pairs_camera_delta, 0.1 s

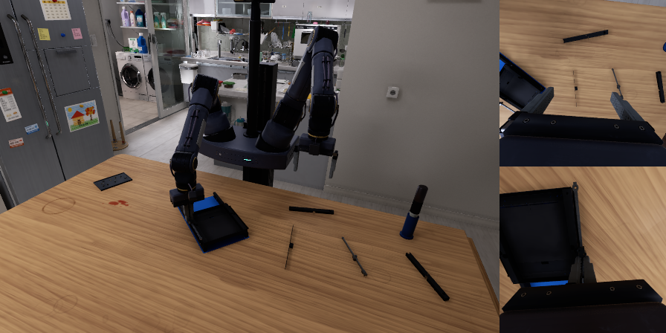R -221 185 1063, -3 89 46, -87 20 -44, 3. L 216 14 991, -3 89 46, 93 19 -32, 110. Base. Camera 723, 3 -89 -46

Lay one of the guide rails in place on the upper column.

R: position x=+2 y=+0 z=+1 grip=-3 | L: rotation rx=-0.1 ry=+0.0 rz=+0.0 | base forward=+0 left=+0 turn_left=+0.0
